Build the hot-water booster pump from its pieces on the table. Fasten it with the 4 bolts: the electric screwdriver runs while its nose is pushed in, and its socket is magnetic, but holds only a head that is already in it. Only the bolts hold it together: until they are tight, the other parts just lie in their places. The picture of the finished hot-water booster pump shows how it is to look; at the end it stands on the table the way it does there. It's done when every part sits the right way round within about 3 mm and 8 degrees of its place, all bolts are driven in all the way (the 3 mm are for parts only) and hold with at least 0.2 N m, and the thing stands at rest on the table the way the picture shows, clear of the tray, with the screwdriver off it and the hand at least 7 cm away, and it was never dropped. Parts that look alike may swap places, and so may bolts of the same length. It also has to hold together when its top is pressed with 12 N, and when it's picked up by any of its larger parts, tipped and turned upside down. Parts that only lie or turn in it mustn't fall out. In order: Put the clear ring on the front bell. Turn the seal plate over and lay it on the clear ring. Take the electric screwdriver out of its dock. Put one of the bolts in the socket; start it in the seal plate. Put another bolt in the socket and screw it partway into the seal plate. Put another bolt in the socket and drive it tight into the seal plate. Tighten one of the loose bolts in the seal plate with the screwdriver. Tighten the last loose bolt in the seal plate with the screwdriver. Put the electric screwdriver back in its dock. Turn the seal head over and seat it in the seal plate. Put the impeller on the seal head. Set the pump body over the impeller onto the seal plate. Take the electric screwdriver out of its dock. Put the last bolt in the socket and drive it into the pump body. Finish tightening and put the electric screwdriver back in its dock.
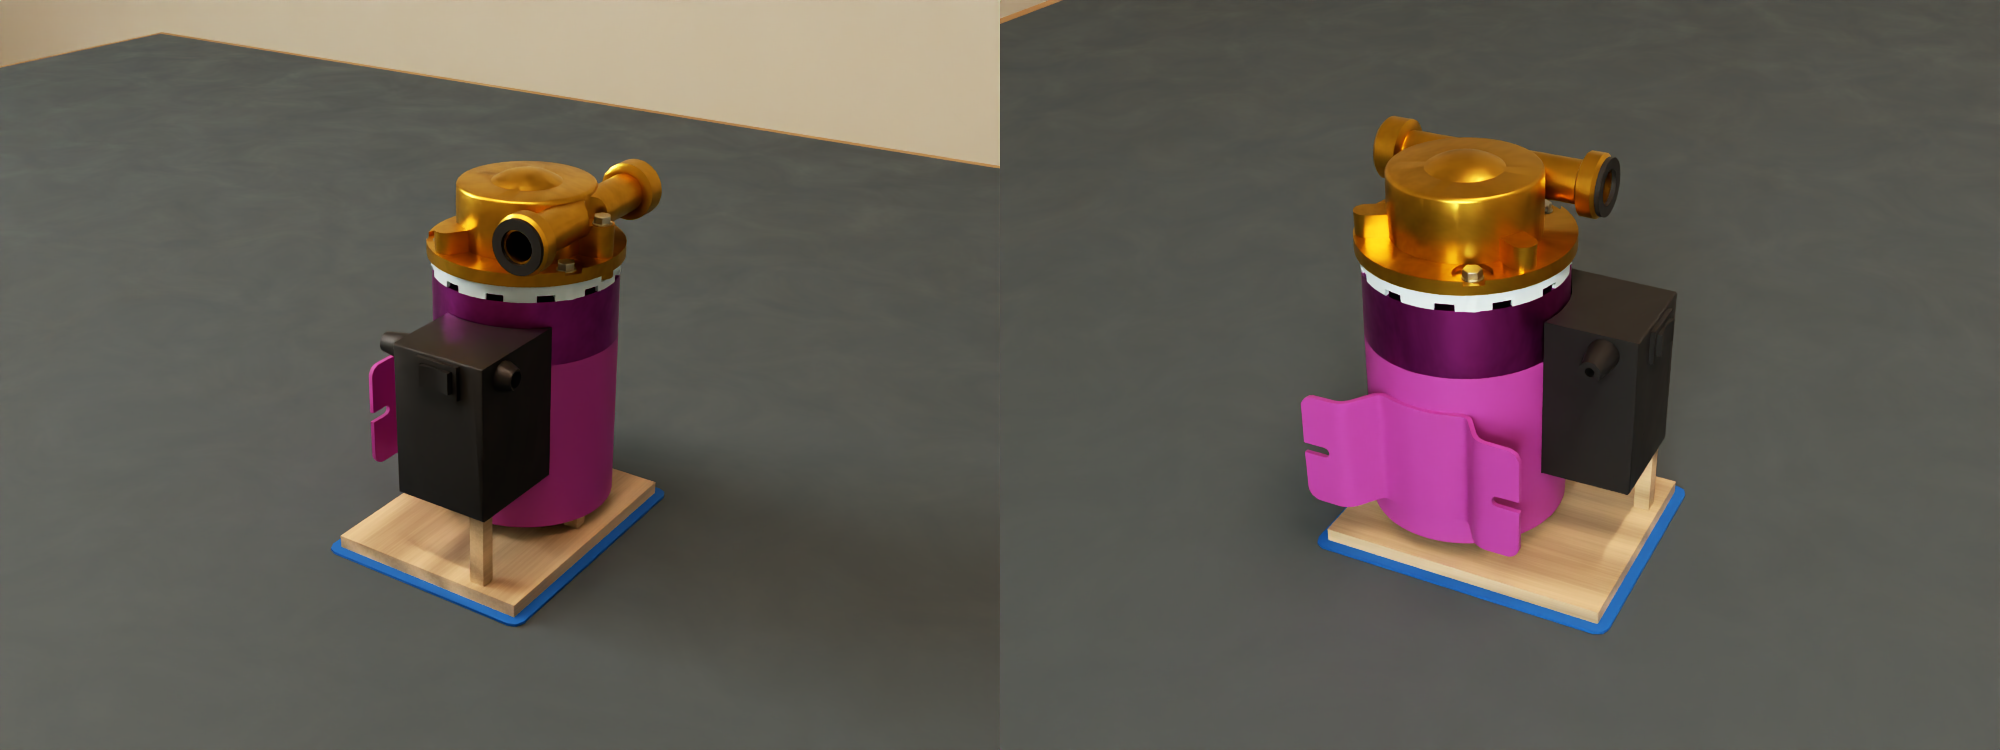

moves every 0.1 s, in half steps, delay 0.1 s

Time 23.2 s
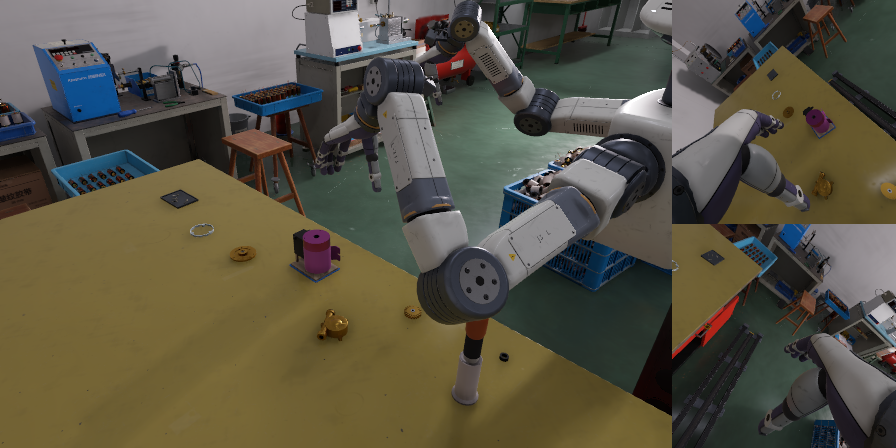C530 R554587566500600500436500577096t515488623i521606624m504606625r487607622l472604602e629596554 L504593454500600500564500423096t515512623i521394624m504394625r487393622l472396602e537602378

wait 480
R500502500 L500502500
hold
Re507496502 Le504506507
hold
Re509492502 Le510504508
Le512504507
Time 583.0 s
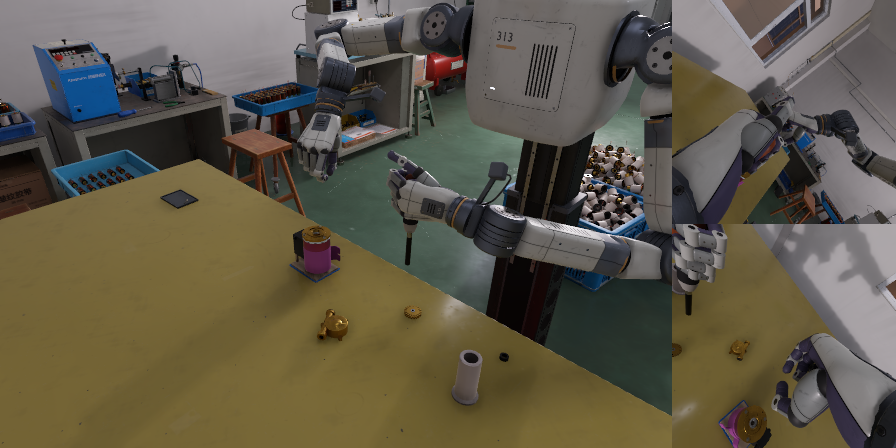C530 R490608483500600500462500408005t518533606i518561608m506544574r490540566l479539559e496554588 L530595455475491596596509526000t566405580i522453581m505456579r488463574l471457574e645620420

L532522406500472500500
L534522406500472500500
L534524406500472500500
L532520406499472498500
L527516410499472498500
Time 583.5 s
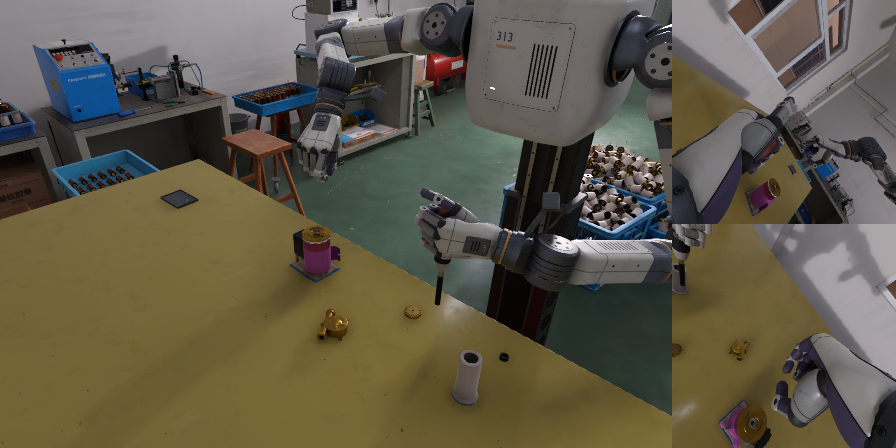C530 R490608483500600500462500408005t518533606i518561608m506544574r490540566l479539559e496554588 L537601430451491587587509549000t566405580i522453581m505456579r488463574l471457574e660619423

L523516417500474500500
L520518428500478500500
L518518439500482500500
L519514449500484500500
L517510462500488500500e514496505
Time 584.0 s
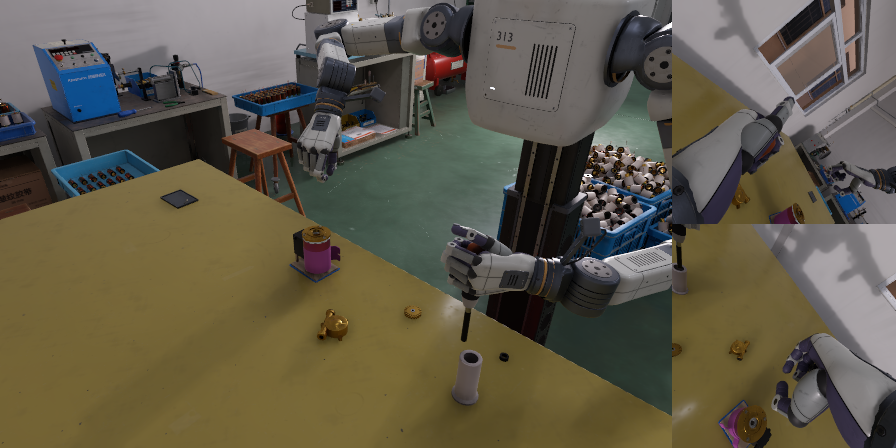C530 R490608483500600500462500408005t518533606i518561608m506544574r490540566l479539559e496554588 L542605412436491576576509565000t566405580i522453581m505456579r488464574l471457574e664618428

L512506474498492499500
L505502486
L501500496499498498500
hold
hold
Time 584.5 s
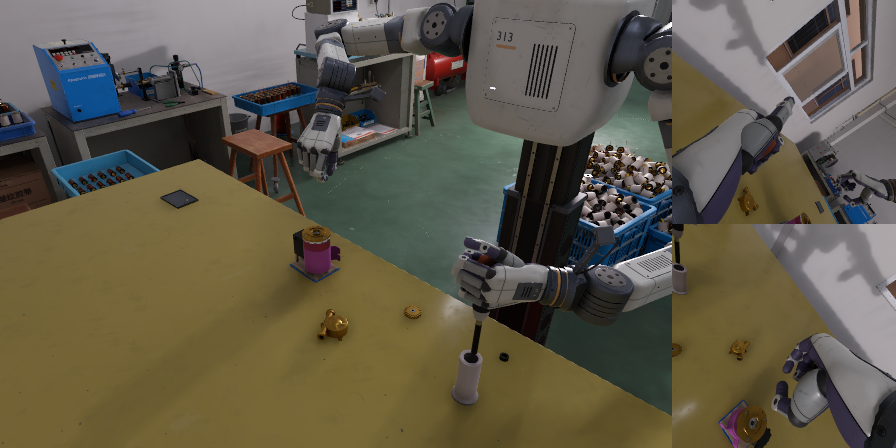C530 R490608483500600500462500408005t518533606i518561608m506544574r490540566l479539559e496554588 L544606408433491574573508568000t566405580i522453581m505456579r488464574l471457574e666618427

hold
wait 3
L500506500
L498522499
L496544499
L494562500
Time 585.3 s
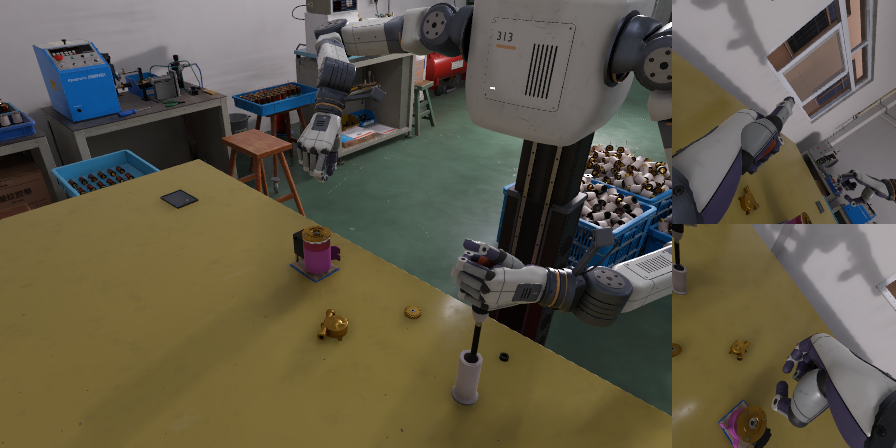C530 R490608483500600500462500408005t518533606i518561608m506544574r490540566l479539559e496554588 L543609408433491574573508568000t566405580i522453581m505456579r488464574l471457574e664619429

L494568502
L496564501
L499558502
L501546502
L501534502
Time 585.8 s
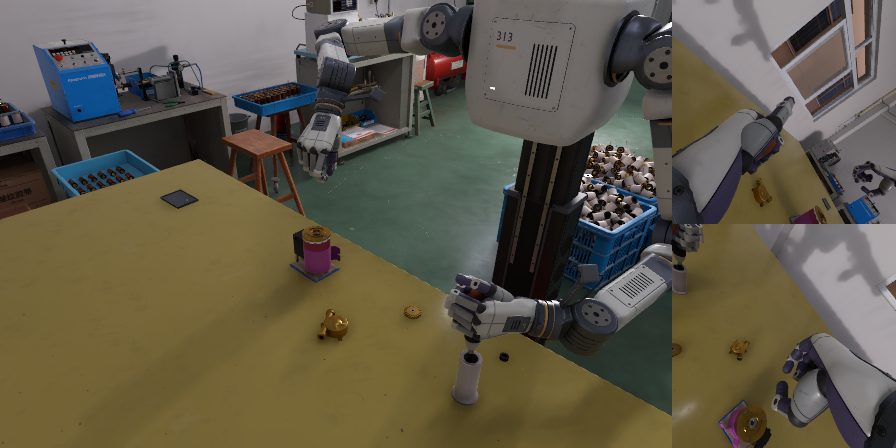C530 R490608483500600500462500408005t518533606i518561608m506544574r490540566l479539559e496554588 L542625408433491574573508568000t566405580i522453581m505456579r488464574l471457574e658622436

L501516502
hold
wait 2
L500500500
L500502500
L499506498
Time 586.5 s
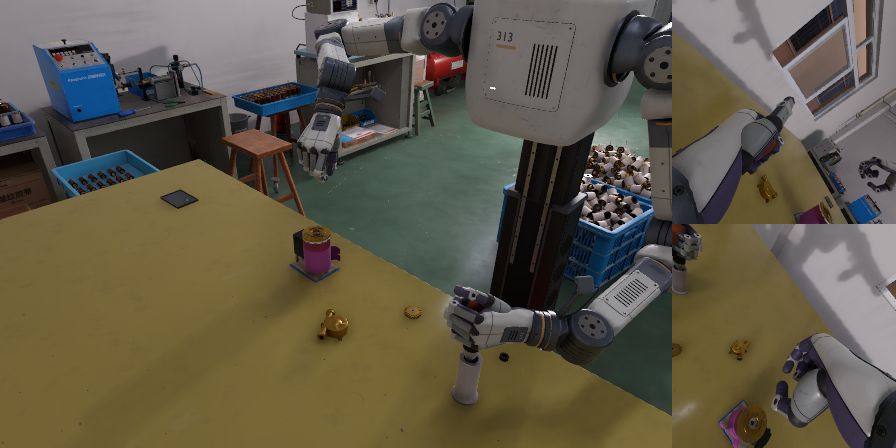C530 R490608483500600500462500408005t518533606i518561608m506544574r490540566l479539559e496554588 L542628408433491574573508568000t566405580i522453581m505456579r488464574l471457574e657623436

L499508498
L500510500
L500512500
L502512499
L500512500r500499495
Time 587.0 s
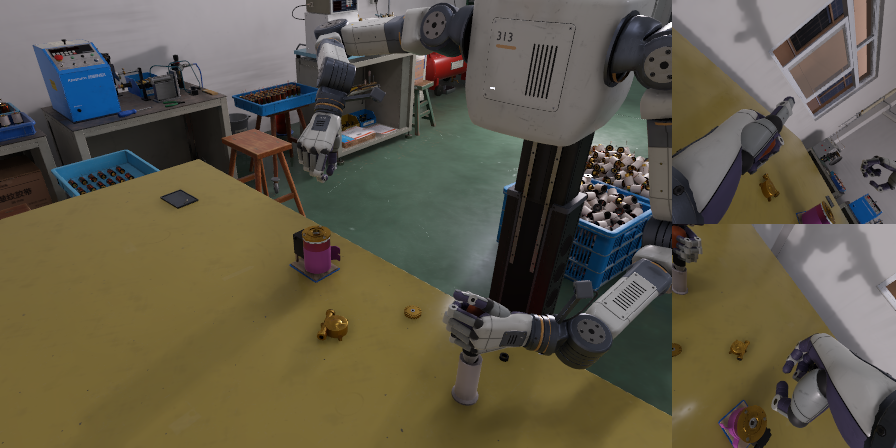C530 R490608483500600500462500408005t518533606i518561608m506544574r490540566l479539559e496554588 L542631408433491574573508568000t566405580i522453581m505456579r488464574l471458574e656623437

L500512500
L499510498
L500500500
hold
hold
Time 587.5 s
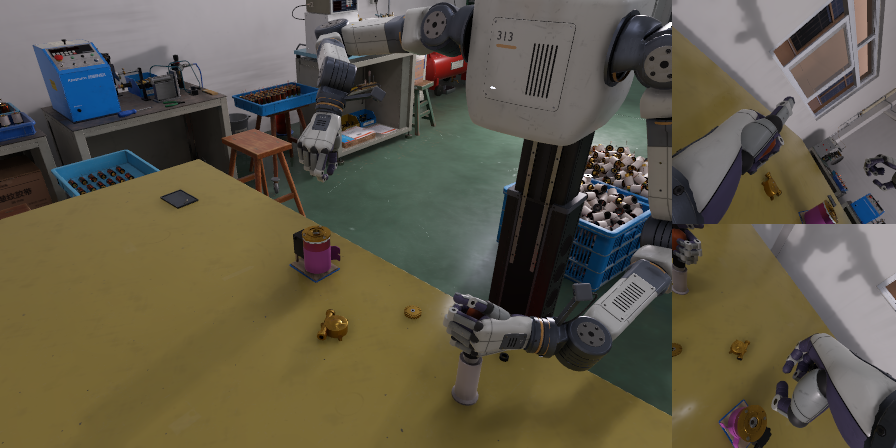C530 R490608483500600500462500408005t518533606i518561608m506544574r490540566l479539559e496554588 L543632408433492574573508568000t566405580i522453581m505456579r488464574l471458574e656623437

hold
hold
hold
hold
hold
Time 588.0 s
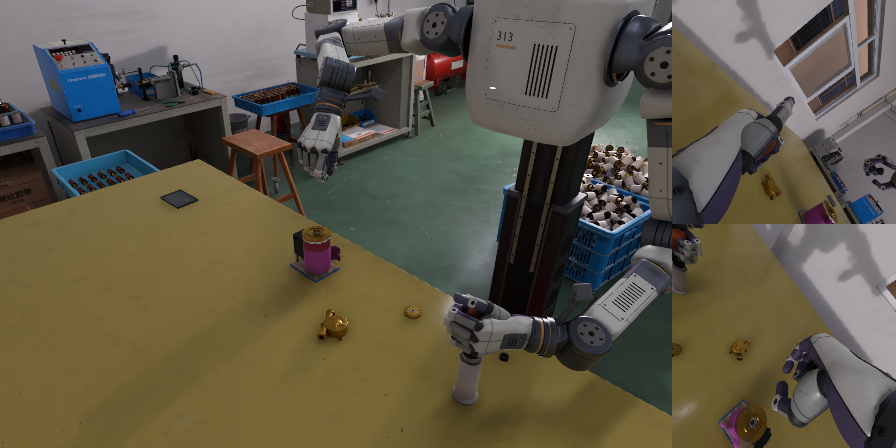C530 R490608483500600500462500408005t518533606i518561608m506544574r490540566l479539559e496554588 L543632408433492574573508568000t566405580i522453581m505456579r488464574l471458574e656623437

hold
L500500500501500502500t498499500r500499496
Li500496504m500496506r500494507l500497504
Li500482518m500480523r500479522l499488511
Li501474521m500468529r499462529l498479515
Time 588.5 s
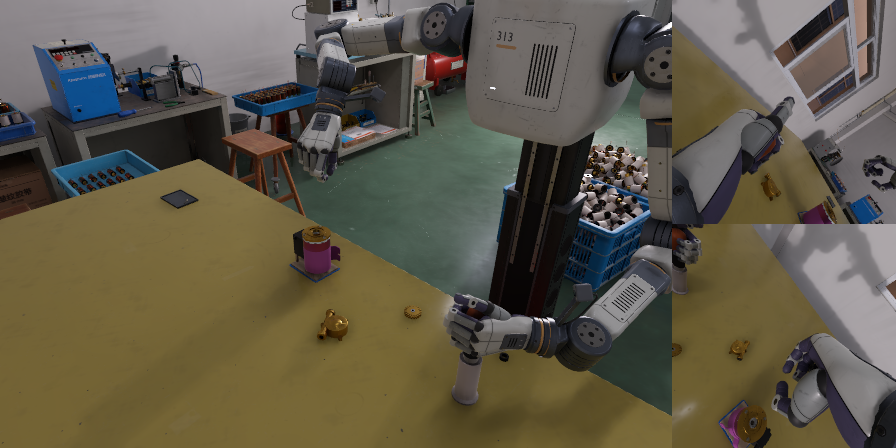C530 R490608483500600500462500408005t518533606i518561608m506544574r490540566l479539559e496554588 L543632408433491573573508568000t566405580i522449587m505452587r488458582l471454579e656623437

Li501475516m500470522r498467521
Li501484507m500481509r499481510l498488506
Li500490503m500488503r499490504l498492502
Lt499499500
Lr500496501
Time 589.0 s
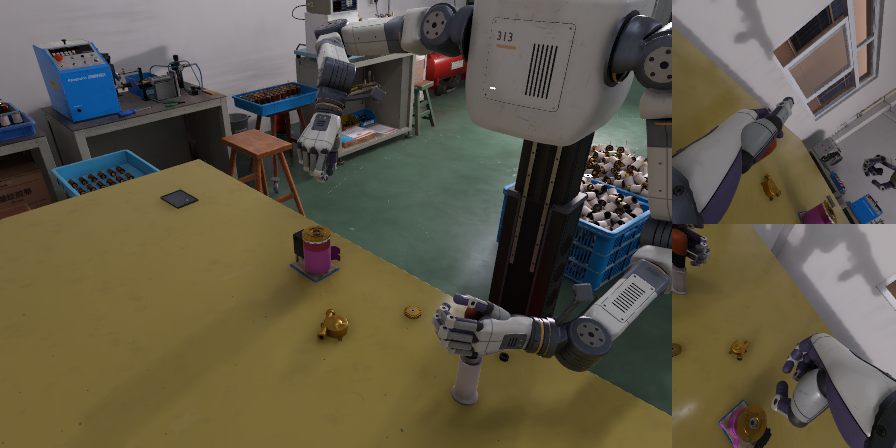C530 R490608483500600500462500408005t518533606i518561608m506544574r490540566l479539559e496554588 L543632408433491573573509568000t565405580i523421605m505418611r487423606l468433591e656623437

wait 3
Lt498499499
hold
L501502489
L507502471
L516502452
L527504439t501500501
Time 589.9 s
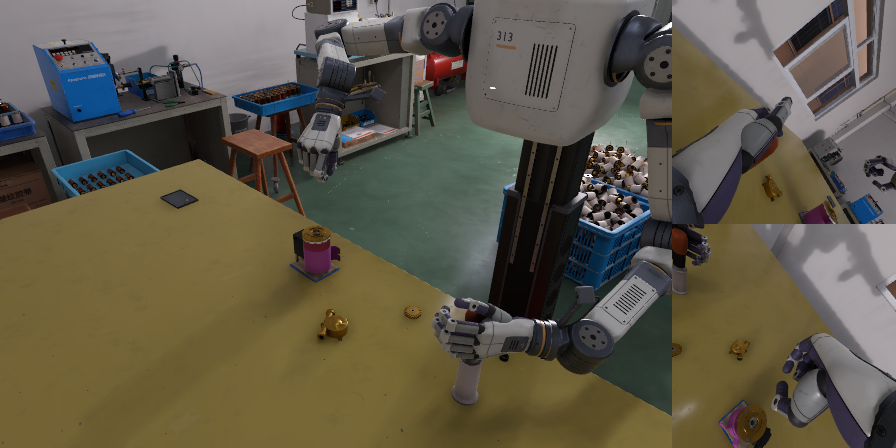C530 R490608483500600500462500408005t518533606i518561608m506544574r490540566l479539559e496554588 L543632405433491574573509568000t563404579i523420605m505416611r487422606l468432591e655623434

L536504436t501501501
L543506438
L545506444
L542504449
L533502460
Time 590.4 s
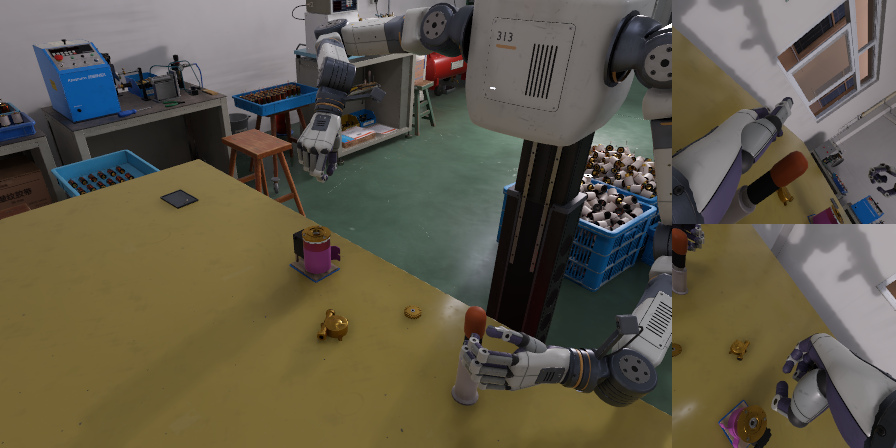C530 R490608483500600500462500408005t518533606i518561608m506544574r490540566l479539559e496554588 L553634389433491573573508568000t564404580i523420605m505416611r487422606l468432591e657621427

L525502470
L516500483e508492485
L509500493
hold
hold
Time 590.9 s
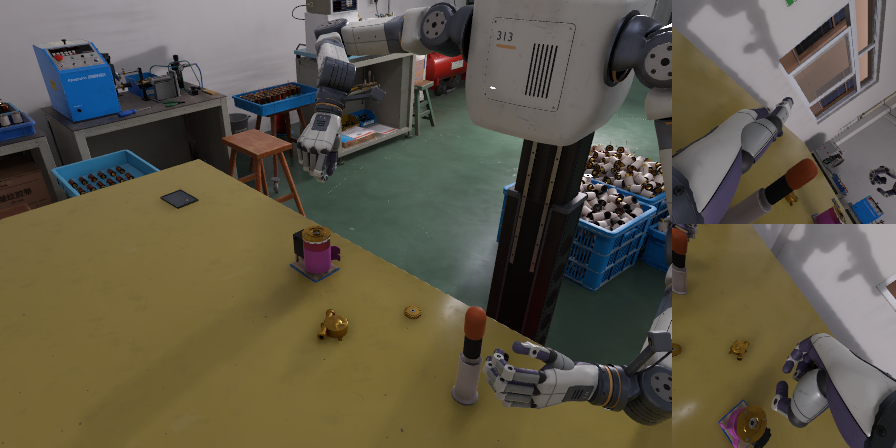C530 R490608483500600500462500408005t518533606i518561608m506544574r490540566l479539559e496554588 L558634384433491573573509568000t564405580i523420605m505416611r487422606l468432591e658619424

hold
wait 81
Lt509511506i499497507m500505499r500501500
Lt512539525i497488517m500515494r500509496l501505499
Lt494569540i494480518m500533478r501527484l504515494
Lt455589538i494482511m501532471r502533471l508525482
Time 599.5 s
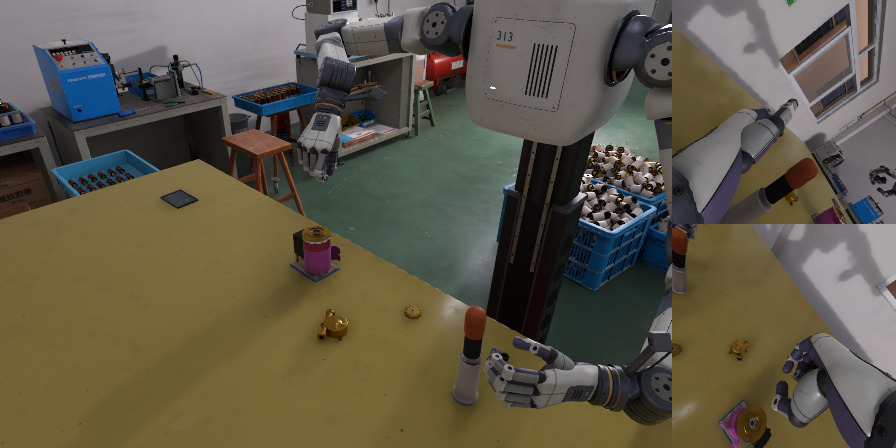C530 R490608483500600500462500408005t518533606i518561608m506544574r490540566l479539559e496554588 L558634384433491573573509568000t575426594i521411618m505426607r487427604l469434590e658619424

Lt445569522i496491503m501522475r503526468l508523475
Lt455542505i498495500l508514478
Lt479520497m501502493l505504488
Lt490509497m500502495r500502495l502500494
Ll501500496
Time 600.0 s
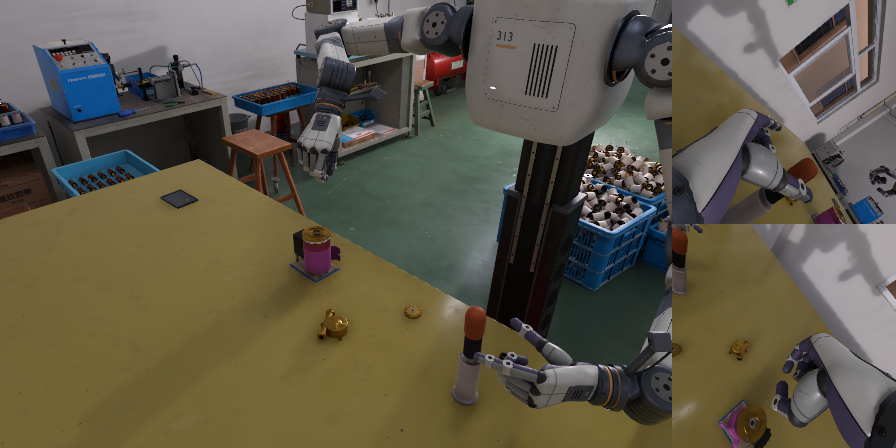C530 R490608483500600500462500408005t518533606i518561608m506544574r490540566l479539559e496554588 L558634384433491573573509568068t519508625i516395624m506455578r490459569l478461563e658619424

hold
Lt500501500l500501499
hold
hold
Ll501500500
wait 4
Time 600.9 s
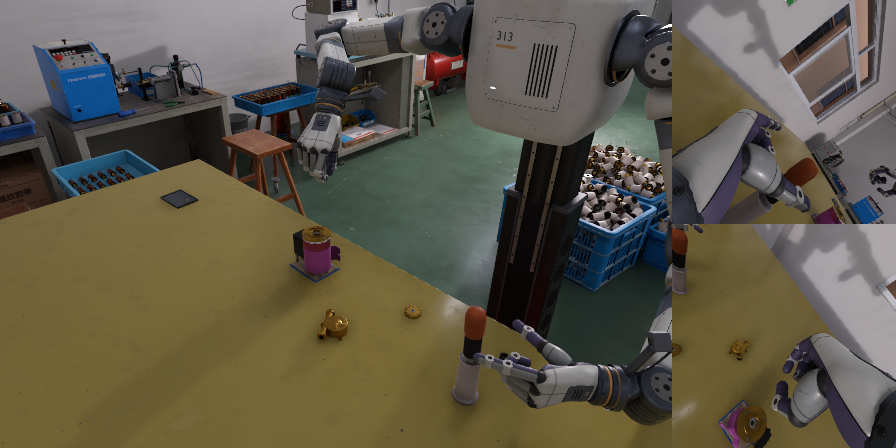C530 R490608483500600500462500408005t518533606i518561608m506544574r490540566l479539559e496554588 L558634384433491573573509568072t515513623i516394624m506456575r490460567l479461560e658619424

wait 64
L502500499498500499500
L512504499492502494500
L522510498487502489500
L531516498479502485500
L535518499474504482500
L537518498471504479500
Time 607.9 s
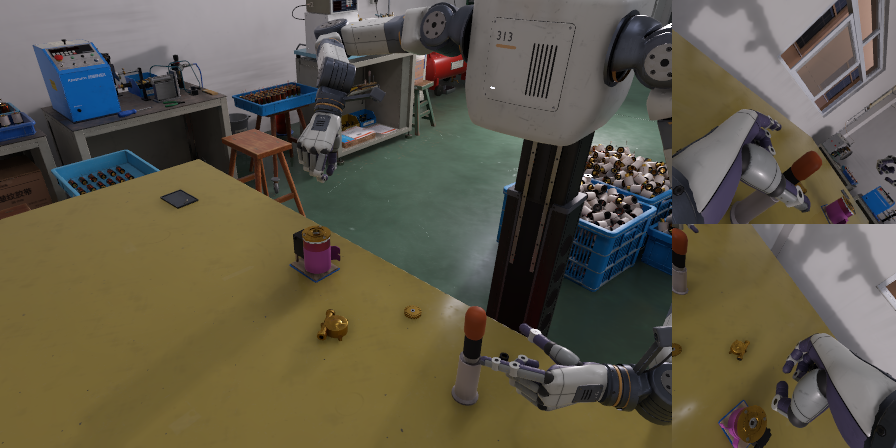C530 R490608483500600500462500408005t518533606i518561608m506544574r490540566l479539559e496554588 L563637384434505575575510566072t515513623i516394624m506456575r490460567l479461560e664616422

L539520498469504477500
L539522500468504476500
L538522502469504477500
L538522502467504478500
L536520503467504478500t500492502i500513502
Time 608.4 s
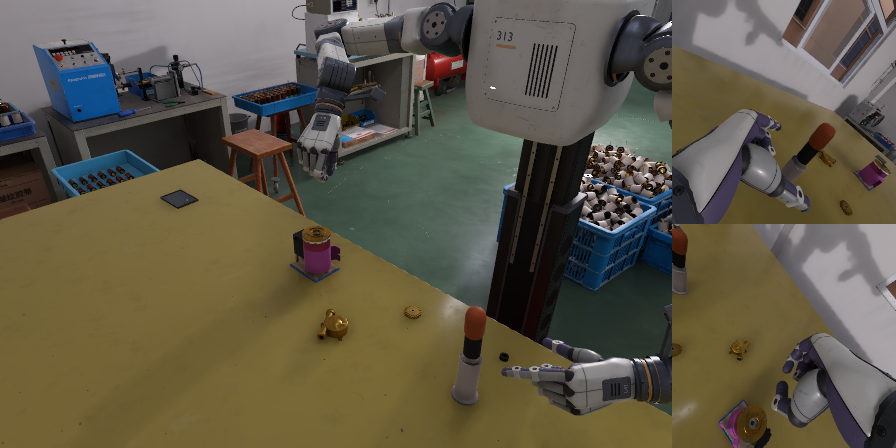C530 R490608483500600500462500408005t518533606i518561608m506544574r490540566l479539559e496554588 L572643383440535572579512561072t515513623i516394624m506456575r490460567l479461560e674611420

L533520506468504476500t499488501i499517499e546464487
L527522513470504475500i500515497
L520522519469504477500t500490499i500512488
L516524527469504477500t500490494i501512484
L508526535469504477500t501487487i501511487
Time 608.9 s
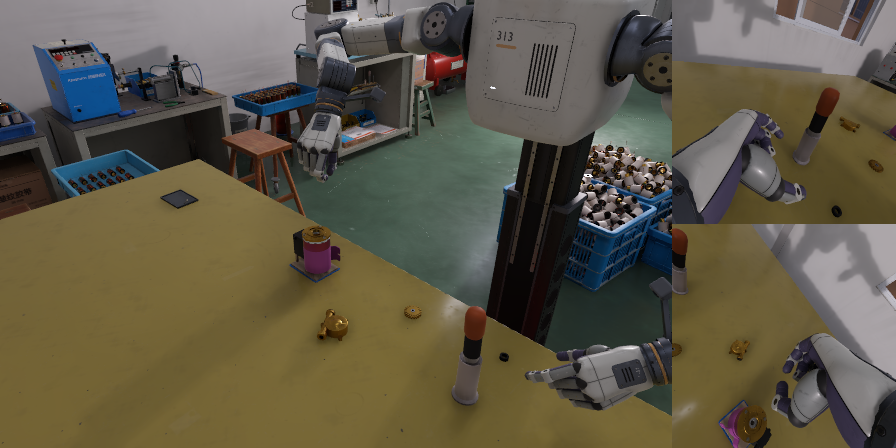C530 R490608483500600500462500408005t518533606i518561608m506544574r490540566l479539559e496554588 L580650386454567558584511554047t515498624i515417618m506456575r490460567l479461560e686602418

L502528543468504476500t501488484i501510494
L493526550468506476500t501490487i501507498
L490522555469506477500t501489493
L488522555467504478500t500496499i501504499m500500499r500500499l500500499
L489522557467504478500t500489497i502512495m500500497r500500497l500500498
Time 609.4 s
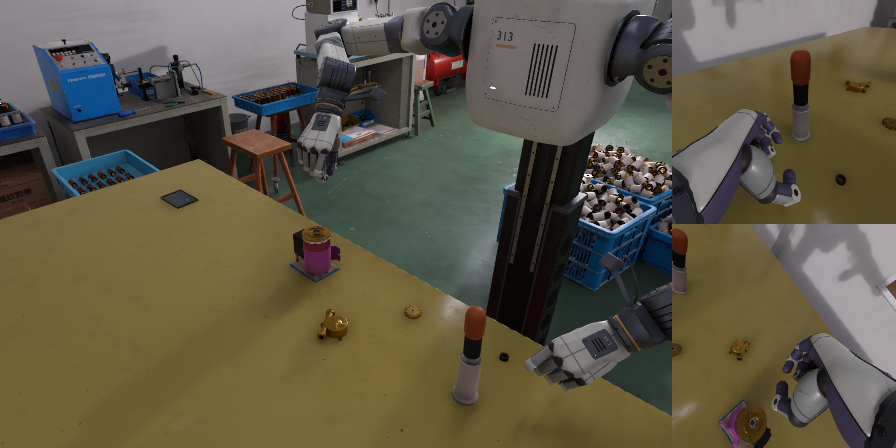C530 R490608483500600500462500408005t518533606i518561608m506544574r490540566l479539559e496554588 L580657397472588538588508547022t517480607i517430607m506456575r490460567l479461560e690599419

L488522553467504478500t501483494i503519491l501500497
L490524553469504477500t502479491i503519490m500500497r500500497
L490524548471502479500t500504502i498490505m500500502r500500502l500500502
L491522542474502480500i497484507r500500502l500500502
L494518537479502483500i497484507
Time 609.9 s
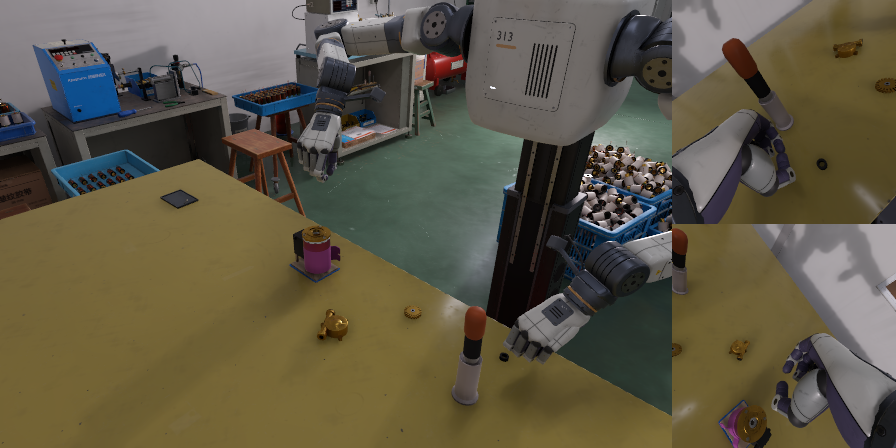C530 R490608483500600500462500408005t518533606i518561608m506544574r490540566l479539559e496554588 L578664410490599513590503543002t517466603i519441604m506457572r490460565l479461558e684610436

L494514531482504486500l500500501
L496510524487502489500
L496506516490502492500
L498504509
hold
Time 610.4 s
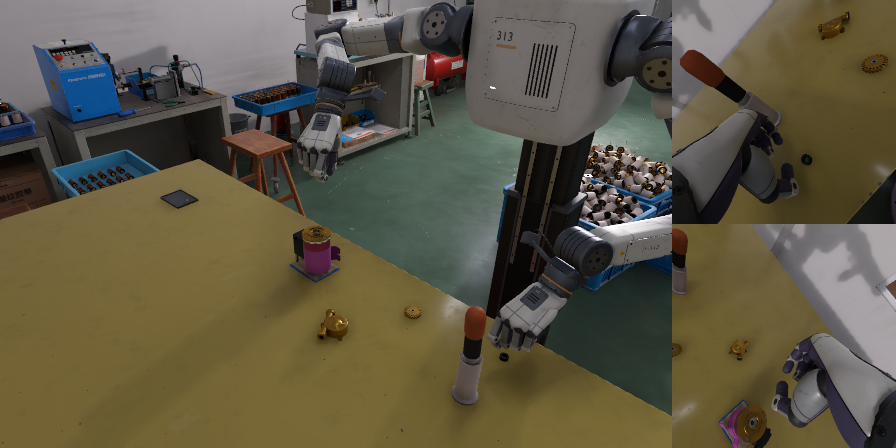C530 R490608483500600500462500408005t518533606i518561608m506544574r490540566l479539559e496554588 L577667416500600500591500541017t517476607i517431607m506456574r490460566l478461560e680614444

hold
hold
hold
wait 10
L501514504
L500534508
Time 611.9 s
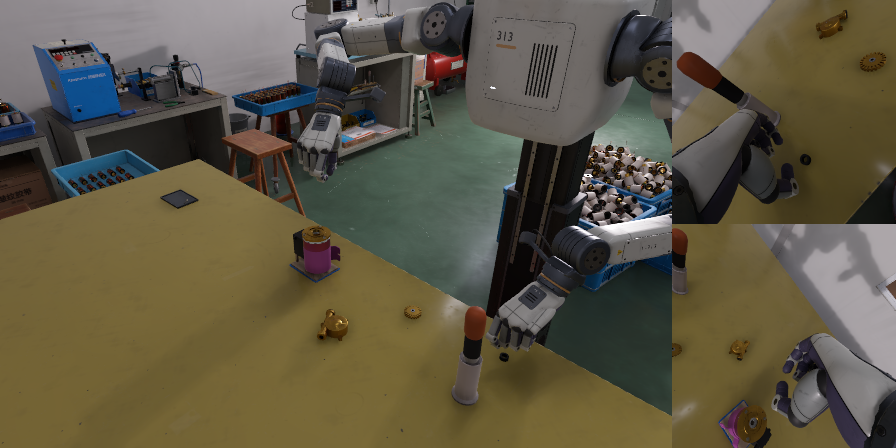C530 R490608483500600500462500408005t518533606i518561608m506544574r490540566l479539559e496554588 L577667416500600500591500541017t517476607i517431607m506456574r490460566l478461560e680614444

L501550510
L500554508501500502500
L501546504
L501534502
L498518499
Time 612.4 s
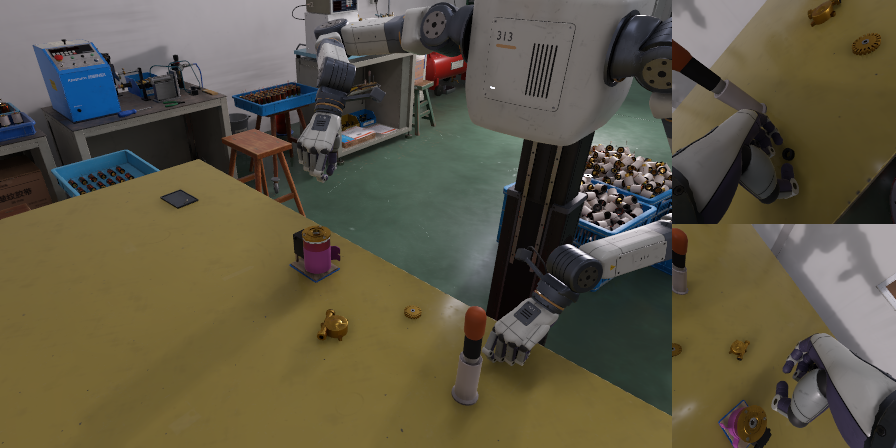C530 R490608483500600500462500408005t518533606i518561608m506544574r490540566l479539559e496554588 L578679417499600501591500541017t517476607i517431607m506456574r490460566l478461560e679615447

hold
hold
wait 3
L500502500
L500504500
L500504500
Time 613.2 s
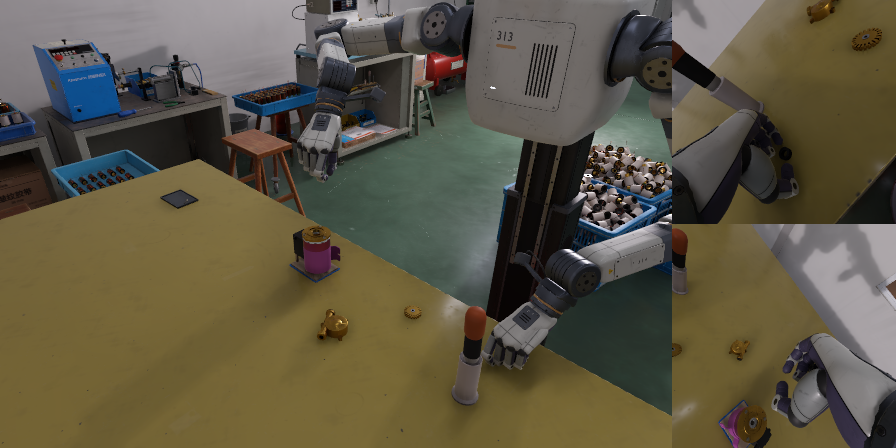C530 R490608483500600500462500408005t518533606i518561608m506544574r490540566l479539559e496554588 L577680417499600501591500541017t517476607i517431607m506456574r490460566l478461560e678615447

L500504500t501492500i501508501
Lt501495500i500501500
Lt501496499i501503499m500500498r500499498l501500498
L502504501t500498499i500502499m500500497r500500497
Lm500500497l501500497
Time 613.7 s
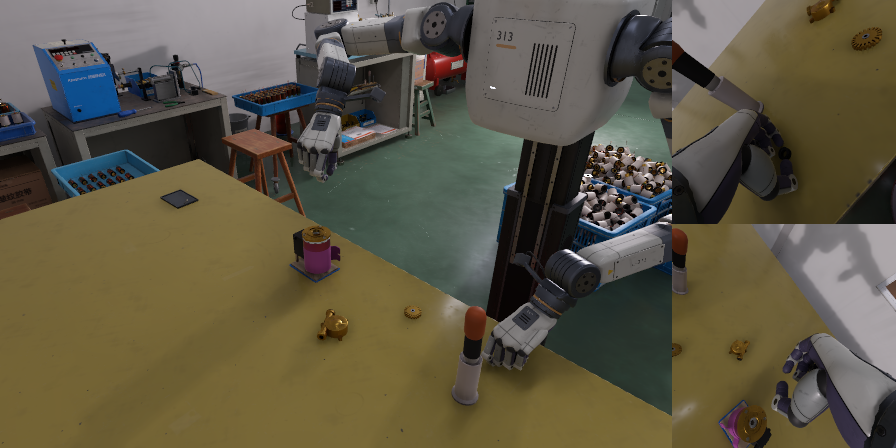C530 R490608483500600500462500408005t518533606i518561608m506544574r490540566l479539559e496554588 L577680417499600501591500541010t517470606i518435607m506456572r490460564l479461558e678615447

Lm500500497r500500497
Lt500498500i500502500m500500497r500500497l501500498
Lt501498500m500500497l500500498
Lt501497500i500502500m500500497r500500497l500500498
L500504500i501502500m500500497l500500498
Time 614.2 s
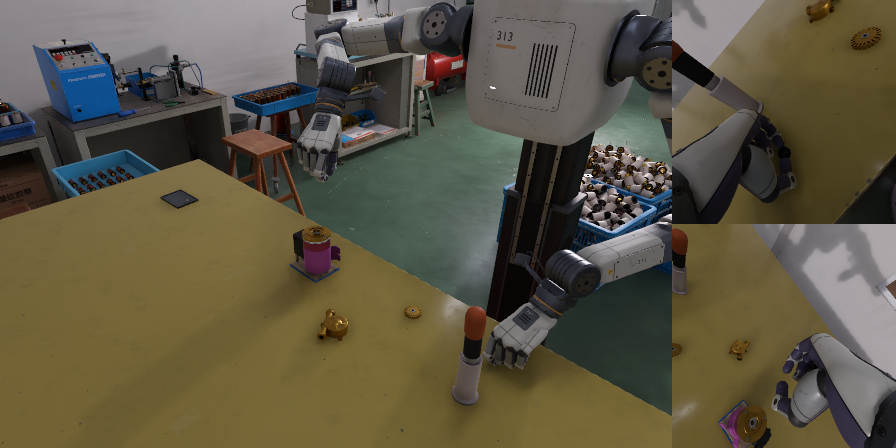C530 R490608483500600500462500408005t518533606i518561608m506544574r490540566l479539559e496554588 L577680417499600501591501541006t517468606i518437606m506456568r490460560l479461555e678615447

Li500503500r500499498l501499498
Lm500499498
Lt500498499l500499499
Lt500497499r500499499l500499499
Li500503499
Lr500499499
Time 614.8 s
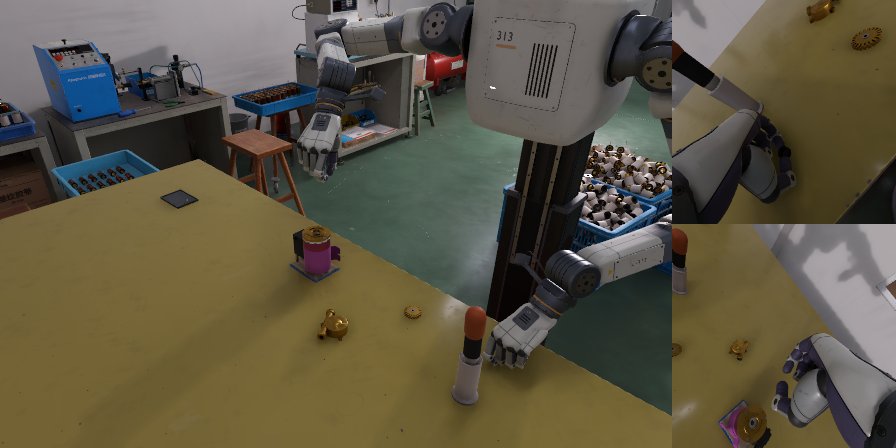C530 R490608483500600500462500408005t518533606i518561608m506544574r490540566l479539559e496554588 L577680417499600500591501541005t518467605i518438607m506455565r490459558l479459552e678615447

L502502499r500499499
L502498499
L502492499
L500484500
L500478500t500497499
